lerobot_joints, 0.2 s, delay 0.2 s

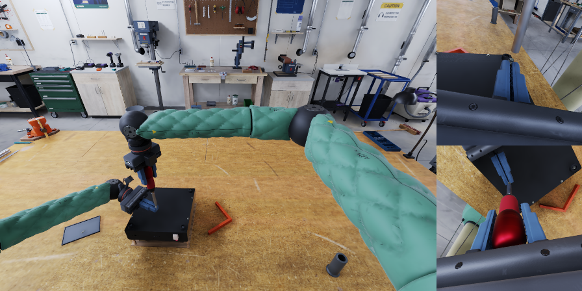R joints 90 5 -92 95 -91 88 31, 657 256 1114, 0 0 -100, 86 -50 0, 35. L joints 45 58 -67 92 -29 75 -104, 662 269 943, -34 -93 -16, -94 34 0, 2. Torso joints 799. Camera 155 8 1578, 84 0 -54, 1 -100 0
{"right_j1.pos": 89.8, "right_j2.pos": 4.7, "right_j3.pos": -91.6, "right_j4.pos": 95.3, "right_j5.pos": -90.8, "right_j6.pos": 88.0, "right_j7.pos": 30.7, "right_grip.pos": 31, "left_j1.pos": 45.0, "left_j2.pos": 58.2, "left_j3.pos": -67.4, "left_j4.pos": 91.9, "left_j5.pos": -29.5, "left_j6.pos": 75.5, "left_j7.pos": -104.1, "left_grip.pos": 1, "t1.pos": 798.6}

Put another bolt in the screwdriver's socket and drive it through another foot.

{"right_j1.pos": 89.6, "right_j2.pos": 4.5, "right_j3.pos": -91.8, "right_j4.pos": 95.1, "right_j5.pos": -91.0, "right_j6.pos": 87.8, "right_j7.pos": 30.7, "right_grip.pos": 22, "left_j1.pos": 45.1, "left_j2.pos": 58.4, "left_j3.pos": -67.3, "left_j4.pos": 92.4, "left_j5.pos": -29.4, "left_j6.pos": 75.3, "left_j7.pos": -103.7, "left_grip.pos": 0, "t1.pos": 798.6}
